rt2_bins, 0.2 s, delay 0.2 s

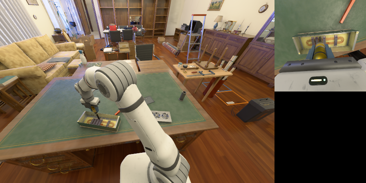R 465 406 149, 1 1 -100, -28 -96 -1, 33. Base. Camera 8 141 708, 74 -9 -66, -12 -99 0

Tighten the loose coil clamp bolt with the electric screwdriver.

0 128 128 128 128 128 128 255 128 128 128
